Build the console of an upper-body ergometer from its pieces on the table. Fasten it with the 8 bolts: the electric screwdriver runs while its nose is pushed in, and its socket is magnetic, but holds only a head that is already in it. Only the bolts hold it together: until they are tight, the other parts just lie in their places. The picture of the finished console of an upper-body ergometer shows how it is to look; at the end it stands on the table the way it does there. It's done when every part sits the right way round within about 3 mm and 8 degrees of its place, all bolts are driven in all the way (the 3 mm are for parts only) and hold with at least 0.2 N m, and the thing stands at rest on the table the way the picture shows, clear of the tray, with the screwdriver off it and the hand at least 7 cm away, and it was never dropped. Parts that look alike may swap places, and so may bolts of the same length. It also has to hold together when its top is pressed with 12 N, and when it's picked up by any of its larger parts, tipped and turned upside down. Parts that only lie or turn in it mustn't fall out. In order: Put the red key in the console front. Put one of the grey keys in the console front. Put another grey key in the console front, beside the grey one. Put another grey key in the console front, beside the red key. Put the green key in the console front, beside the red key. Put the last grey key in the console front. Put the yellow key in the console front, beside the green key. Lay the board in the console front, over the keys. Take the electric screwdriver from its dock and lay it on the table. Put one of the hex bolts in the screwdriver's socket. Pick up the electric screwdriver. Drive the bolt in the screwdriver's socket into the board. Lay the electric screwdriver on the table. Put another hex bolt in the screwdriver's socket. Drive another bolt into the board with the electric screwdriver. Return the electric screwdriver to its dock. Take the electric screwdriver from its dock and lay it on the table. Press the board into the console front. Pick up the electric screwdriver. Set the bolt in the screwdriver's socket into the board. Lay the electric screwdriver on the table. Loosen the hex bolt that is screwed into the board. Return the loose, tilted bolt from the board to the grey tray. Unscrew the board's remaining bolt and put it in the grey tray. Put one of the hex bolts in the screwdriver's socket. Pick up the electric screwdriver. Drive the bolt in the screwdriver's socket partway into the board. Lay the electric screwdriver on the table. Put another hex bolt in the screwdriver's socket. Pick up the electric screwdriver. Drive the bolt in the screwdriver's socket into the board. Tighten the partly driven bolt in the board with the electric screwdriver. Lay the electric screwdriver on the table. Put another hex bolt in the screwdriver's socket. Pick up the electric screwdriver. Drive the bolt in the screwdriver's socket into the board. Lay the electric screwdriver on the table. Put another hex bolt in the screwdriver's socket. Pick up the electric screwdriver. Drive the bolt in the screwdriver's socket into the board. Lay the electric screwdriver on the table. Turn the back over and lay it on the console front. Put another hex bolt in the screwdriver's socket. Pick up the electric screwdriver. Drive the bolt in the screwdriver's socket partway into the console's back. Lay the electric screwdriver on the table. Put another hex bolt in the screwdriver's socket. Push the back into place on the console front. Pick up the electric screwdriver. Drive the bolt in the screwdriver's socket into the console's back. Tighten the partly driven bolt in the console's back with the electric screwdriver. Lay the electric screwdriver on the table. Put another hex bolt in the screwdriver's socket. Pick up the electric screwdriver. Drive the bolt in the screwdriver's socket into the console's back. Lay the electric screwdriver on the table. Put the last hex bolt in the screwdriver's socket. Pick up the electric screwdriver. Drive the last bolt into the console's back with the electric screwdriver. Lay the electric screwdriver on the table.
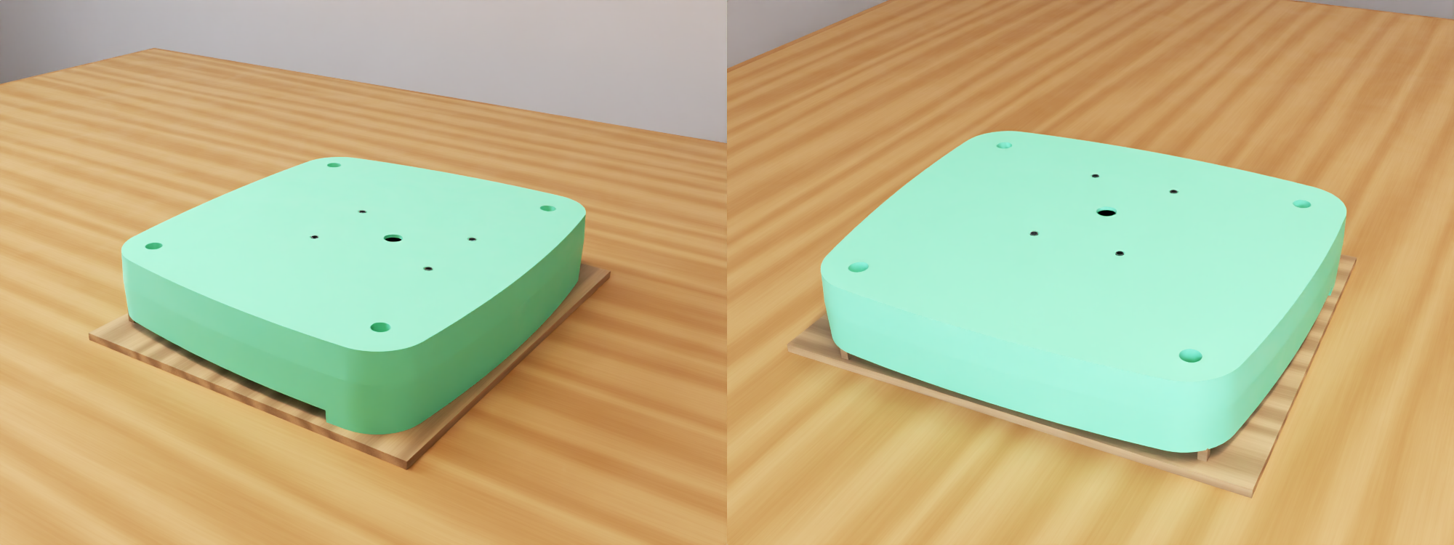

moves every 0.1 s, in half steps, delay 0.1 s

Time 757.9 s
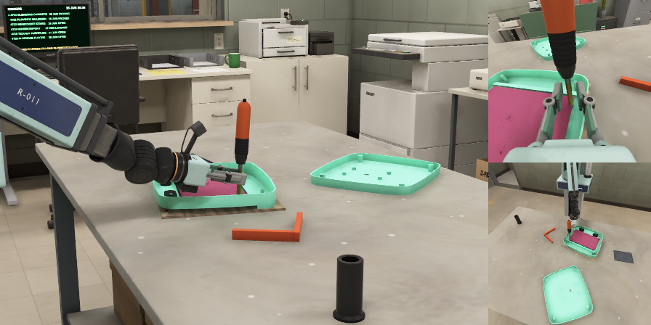C513 R495598631587525542542506410024e429571590

R503496501501528502500
R501498502501548504500
R501500502500562504500
R501502502500574506500
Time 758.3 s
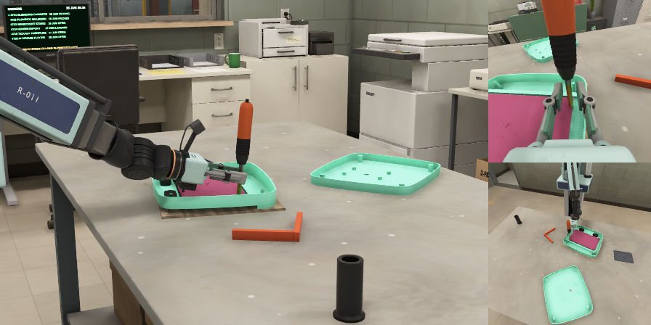C513 R495598631592525530530507405024e427570596

R503502501500582506500
R500500500501588508500
R500500500499590509500
R500500500499592509500
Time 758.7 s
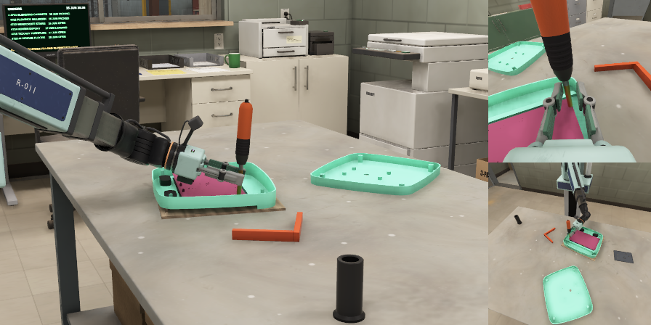C513 R496598630595529487484507402024e427570618

R500498500501592508500
R500498500500588506500
R498498501500584506500
R500498500500576504500
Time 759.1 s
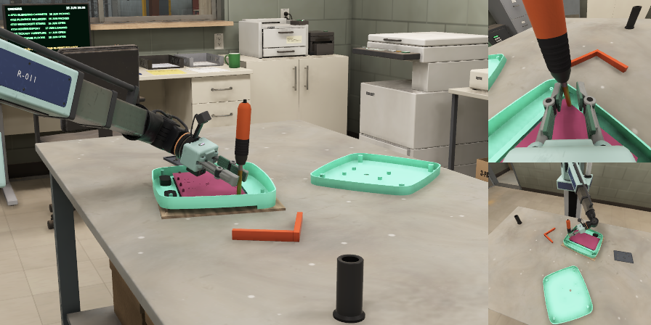C513 R496599628573534441436505423024e439570643

R500498500500566504500
R502498499499546503500
R501498497499526503500
hold
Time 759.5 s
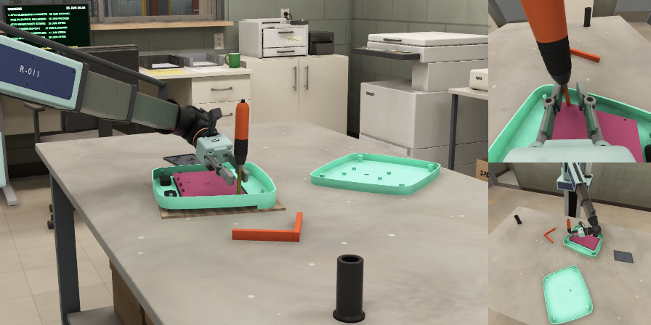C513 R495599628544536417411502454025e454570657

hold
hold
hold
hold
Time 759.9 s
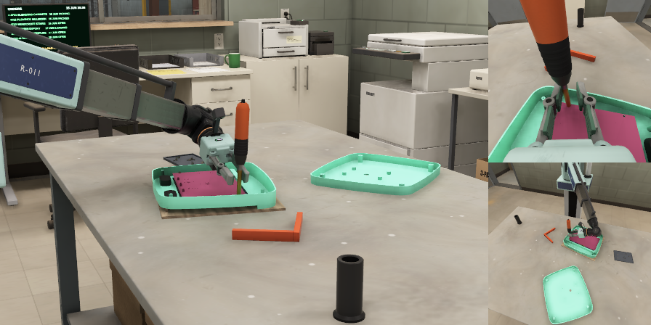C513 R495599627539536415409501458024e457570658

hold
hold
hold
hold
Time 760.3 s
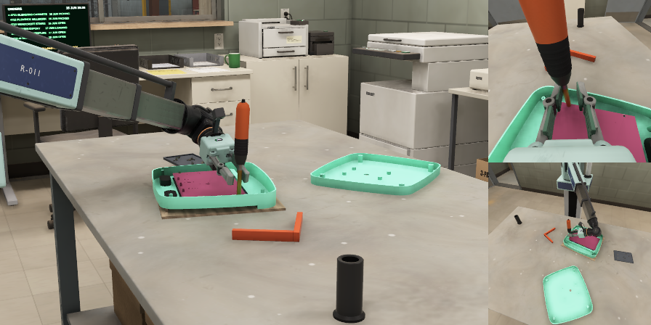C513 R495599627540536416409501458025e457570658

hold
hold
hold
hold
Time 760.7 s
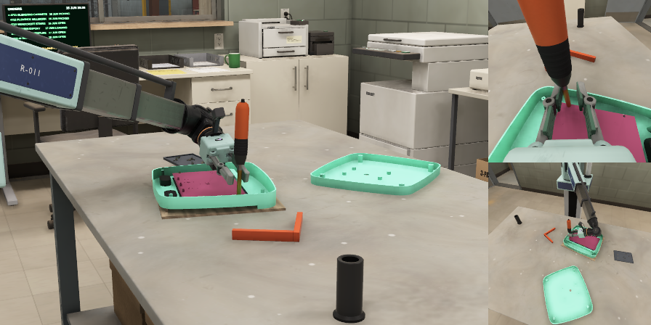C513 R495598627540536415409501458025e457569658

hold
hold
R498500501
hold
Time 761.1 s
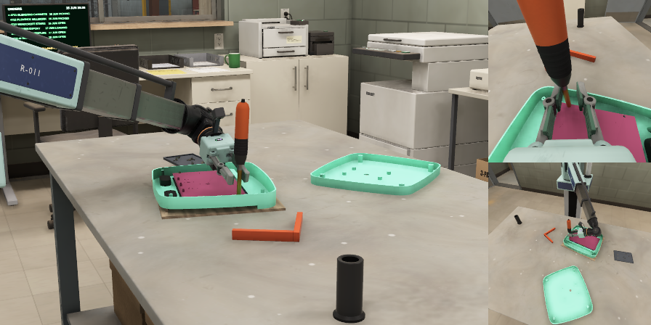C513 R495598627540536415409501458025e457569658

hold
hold
hold
hold
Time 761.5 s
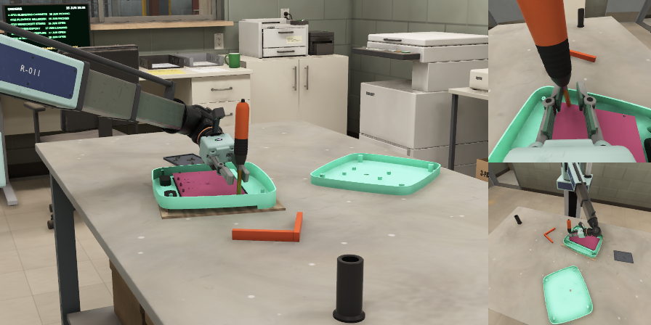C513 R495598627540536416409501458025e456569658

hold
hold
hold
hold
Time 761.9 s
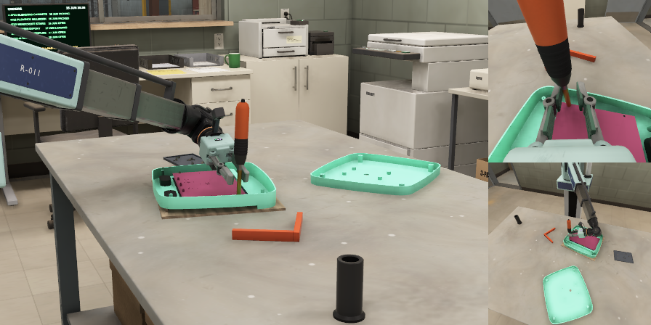C513 R495598628540536416409501458025e456569658

R503500501
R506502500500500500475
hold
R504500500
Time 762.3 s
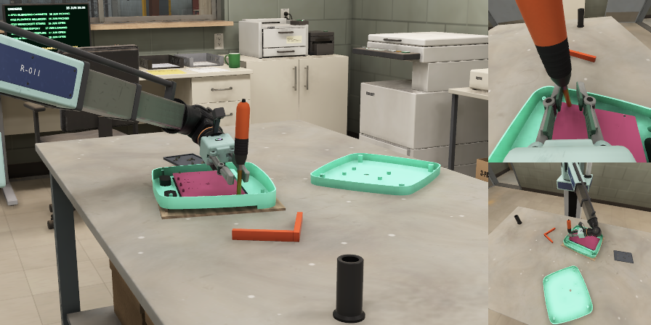C513 R496598628540536415409501458024e457570659

hold
R499500498501500497500
hold
hold
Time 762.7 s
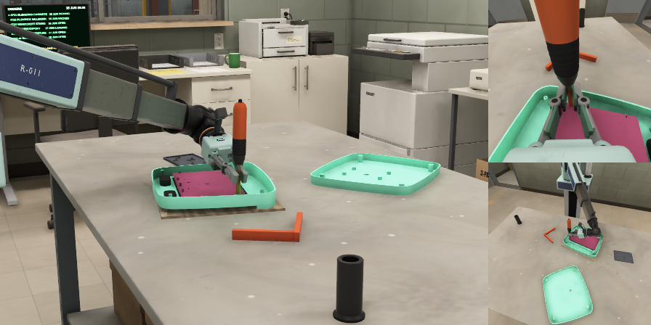C513 R496599628539536415410499457009e457570659

R499500498502490495500
R497498499502476493500
R497498499503462492500
R497498499503454490500
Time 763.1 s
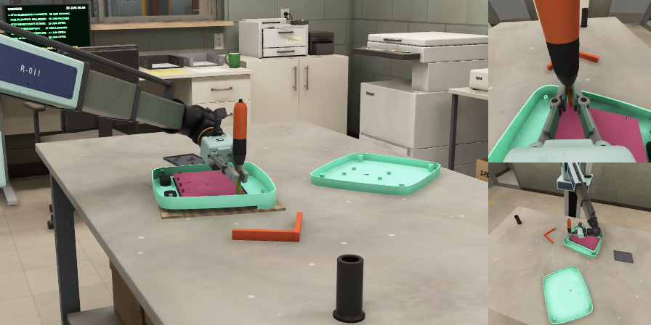C513 R497599628544536418412499453009e455570658

R497498497503446490500
R495500498503440490500
R495500498503436490500
R493500498503434490500
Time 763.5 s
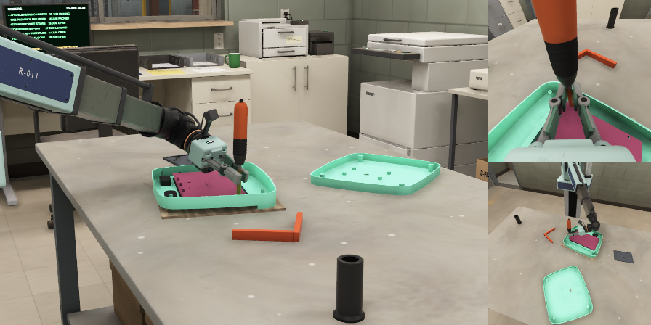C513 R497599628565535432427502431010e443570647

R496500500503430490500
R496502500503428490500
R497502497503428492500
R495502498503430492500
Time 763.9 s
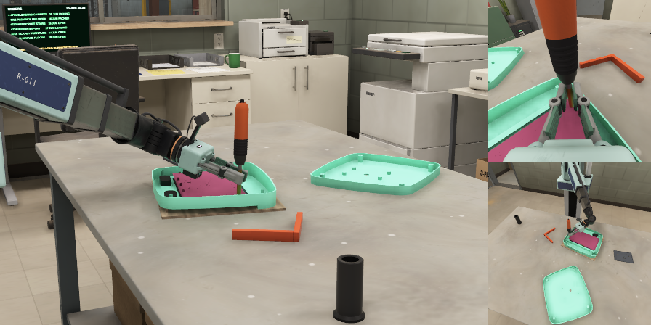C513 R497599629587532463460504408010e431570629

R495500498504432494500
R495500498504434494500
R495500498505438496500
R495500498505444496500
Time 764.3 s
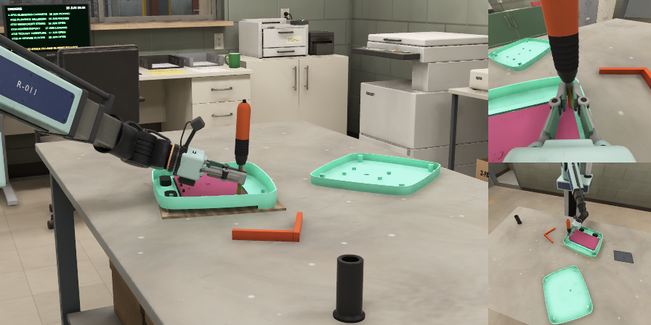C513 R497598630596528507506505400009e427570608

R495500498504450499500
R495500498504458499500
R495502498504472499500
hold
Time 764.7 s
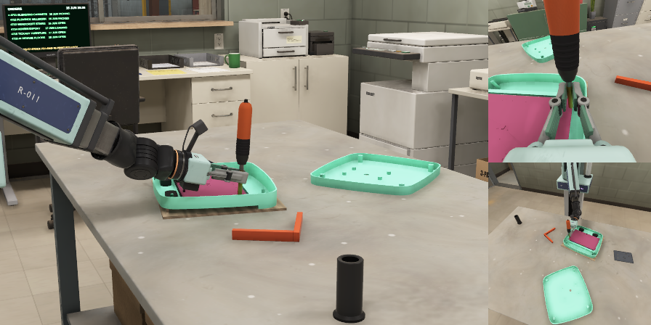C513 R497598631589525537537505407009e429570593

hold
hold
hold
hold
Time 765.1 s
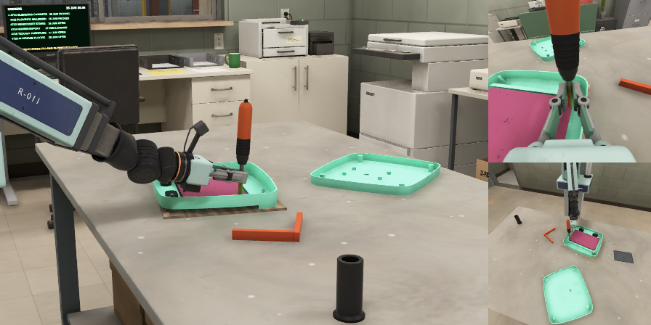C513 R496598631587525542542505409009e430571591

hold
hold
hold
R497500499503500501515
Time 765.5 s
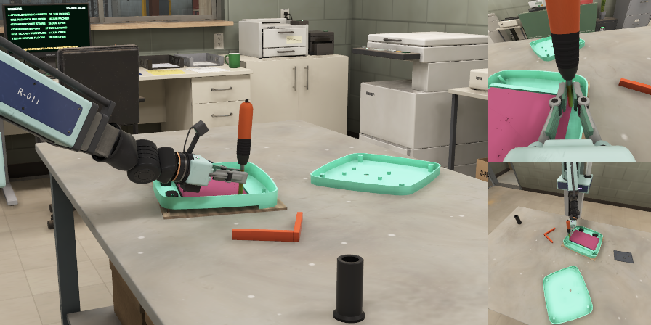C513 R496598631587525542542504409009e430571591

R497500499
hold
hold
R501498502503504501500
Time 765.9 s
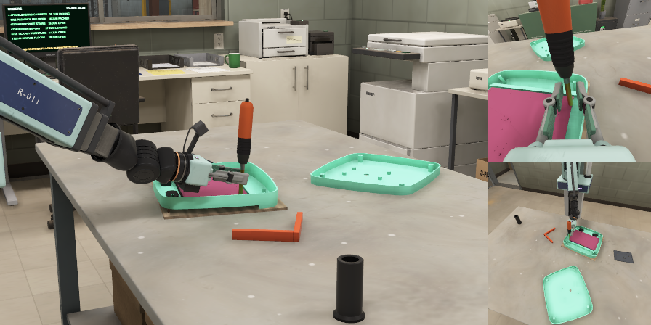C513 R496598631587525542542505410025e430571590

R501498502503520501500
R501496504501538502500
R501498504500554504500
R503500501500566506500
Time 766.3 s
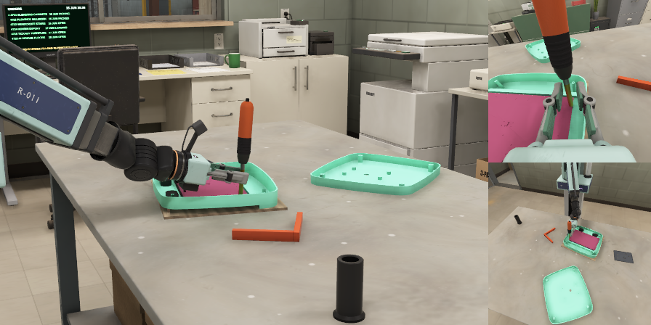C513 R496598631591525534533507406024e429571595

R502502499500578506500
R500502500501586508500
R498502501499590509500
R498500501499592509500
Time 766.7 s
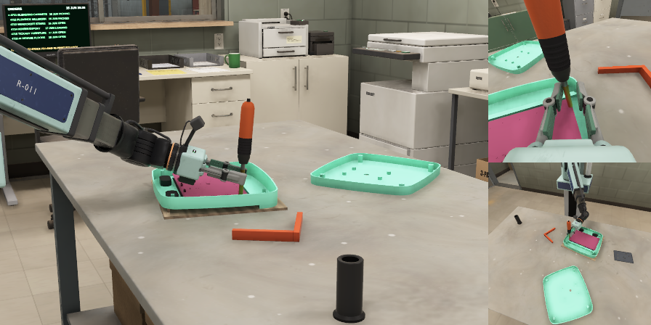C513 R497598630596529493491507401024e428570615

R500500500499592509500
R500500500500590506500
R500500500500586506500
R499498498500580504500
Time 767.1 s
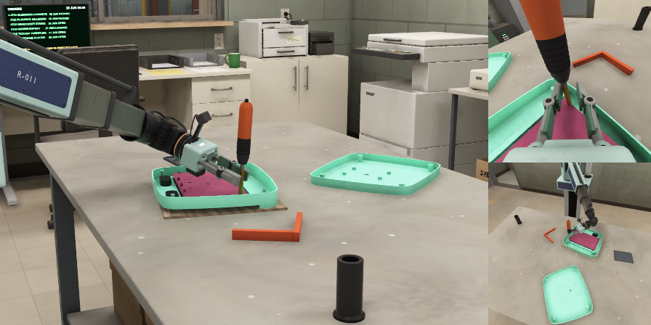C513 R497599629577534446441505419025e438570641

R499500498500570504500
R499498498500556504500
R499500498499536503500
hold
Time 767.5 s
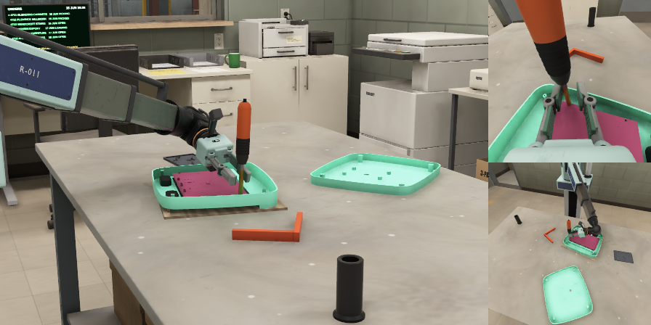C513 R496599628546536419413502451025e454570657

hold
hold
hold
R499498498
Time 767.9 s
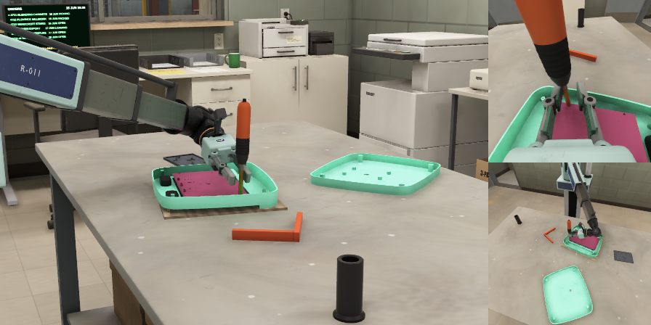C513 R496599628539536415409501458025e457570659

hold
hold
hold
hold
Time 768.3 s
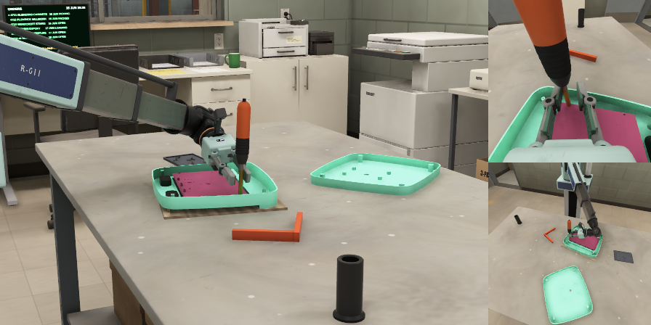C513 R496599628539535415409501458025e457570659

hold
hold
hold
hold
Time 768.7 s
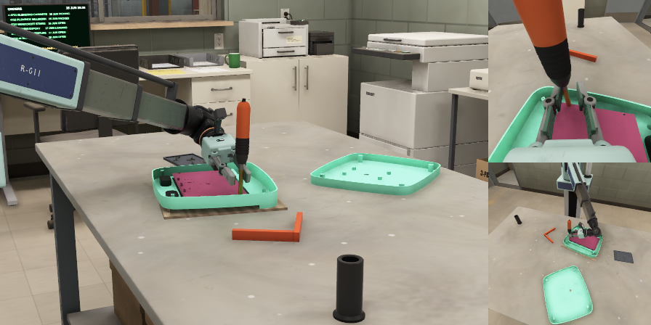C513 R496599628539536415409501458025e457570659

hold
hold
hold
hold
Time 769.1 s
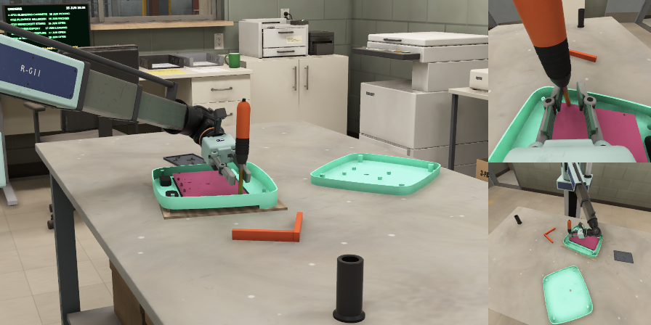C513 R496599628539536415409501458025e457570659

hold
hold
hold
hold
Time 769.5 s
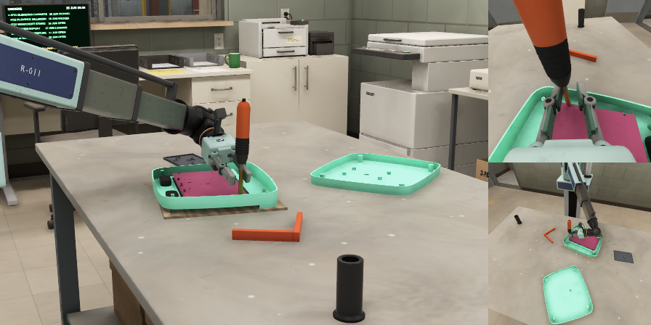C513 R496599628540535415409501458025e457570659

hold
hold
hold
hold
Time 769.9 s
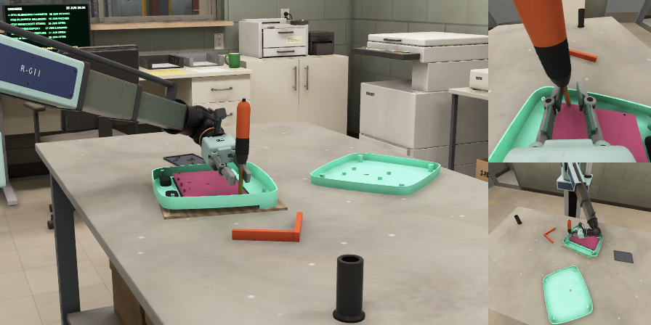C513 R496599628540535415409501458025e457570659

hold
hold
hold
hold
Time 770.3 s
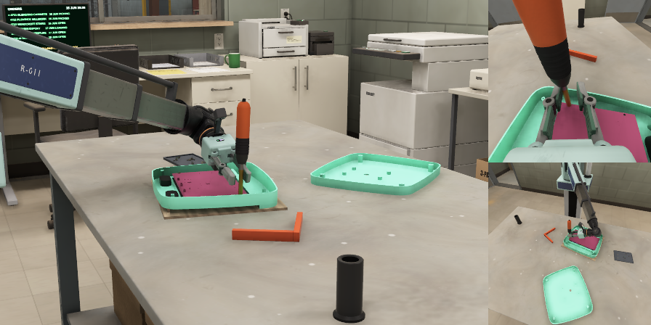C513 R496599628540535415409501458025e457570659

hold
hold
hold
hold
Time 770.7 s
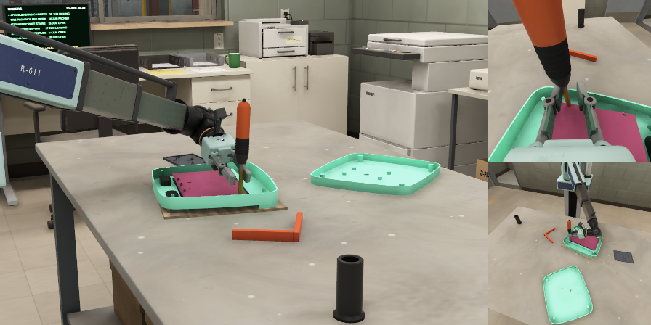C513 R496599628540535415409501458025e457570659

hold
hold
hold
hold
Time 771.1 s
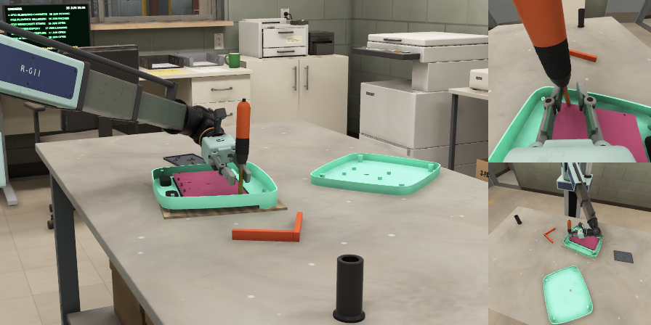C513 R496599628540535415409501458025e457570659

hold
hold
hold
hold
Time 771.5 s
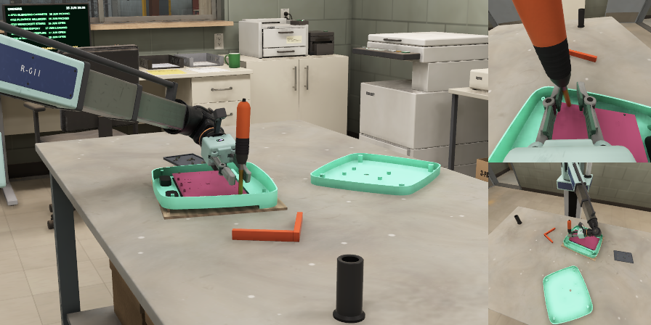C513 R496599628540535415409501458025e457570659

hold
hold
hold
hold
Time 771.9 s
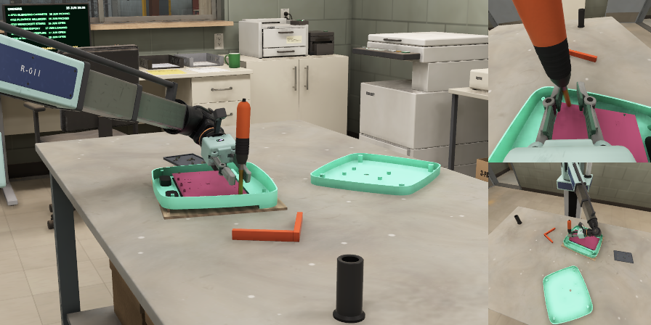C513 R496599628540535415409501458025e457570659

hold
hold
hold
hold
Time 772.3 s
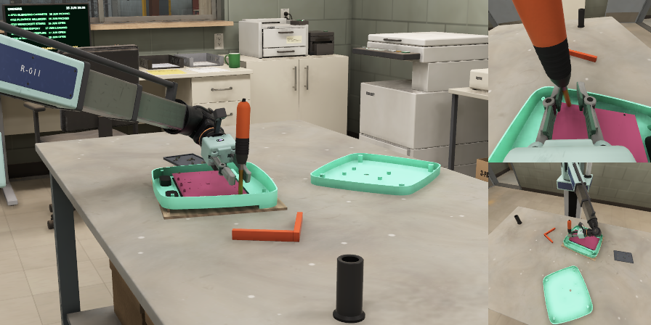C513 R496599628540535415409501458025e457570659

hold
hold
hold
hold
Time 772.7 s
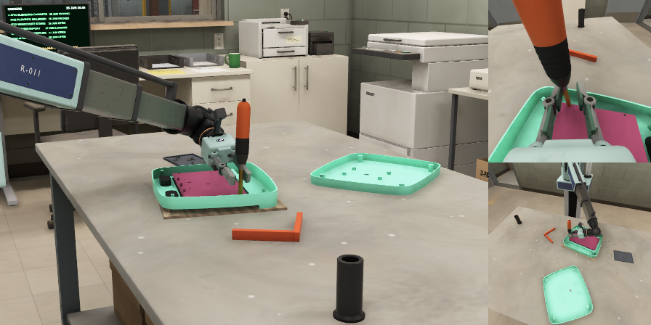C513 R496599628540535415409501458025e457570659

hold
hold
hold
hold
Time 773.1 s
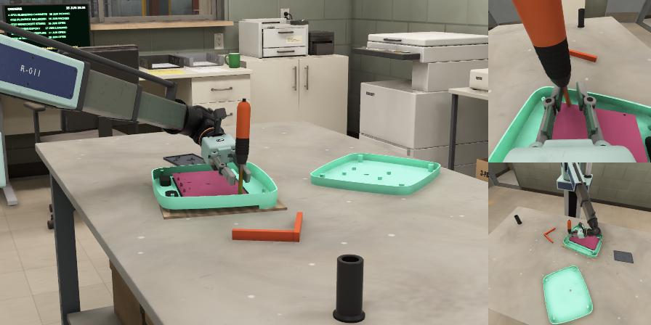C513 R496599628540535415409501458025e457570659

hold
hold
hold
hold
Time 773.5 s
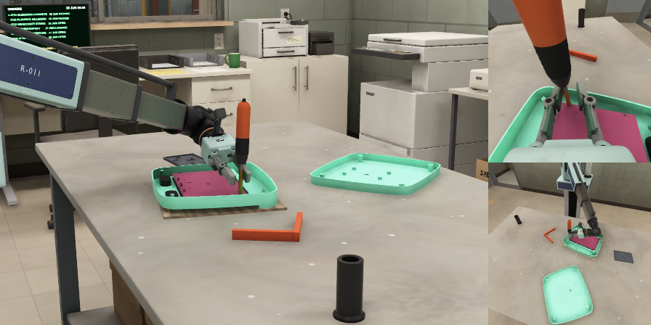C513 R496599628540535415409501458025e457570659

hold
hold
hold
hold
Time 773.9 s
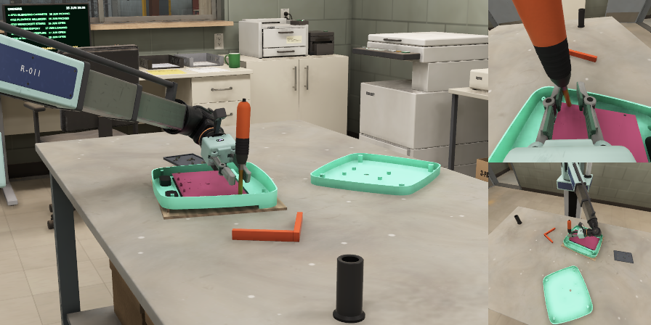C513 R496599628540535415409501458025e457570659

hold
hold
hold
hold
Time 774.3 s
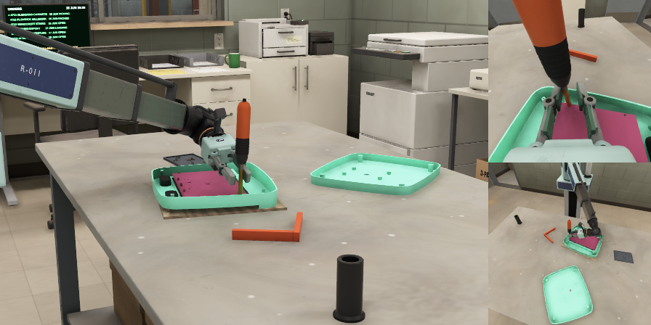C513 R496599628540535415409501458025e457570659

hold
hold
hold
hold
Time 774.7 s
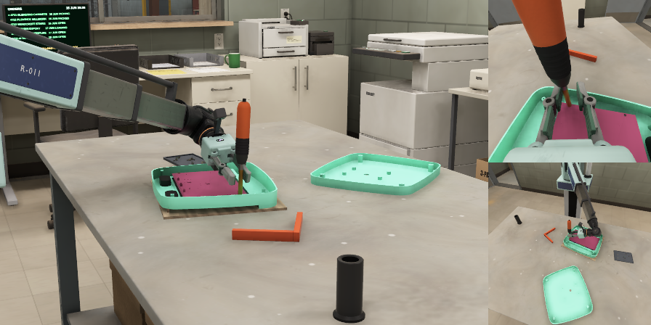C513 R496599628540535415409501458025e457570659

hold
hold
hold
hold
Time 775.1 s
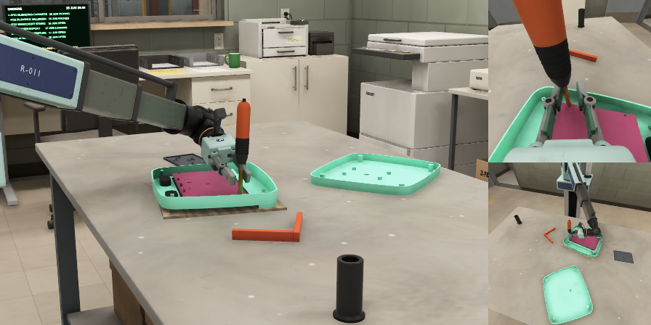C513 R496599628540536415409501458025e457570659

hold
hold
hold
hold
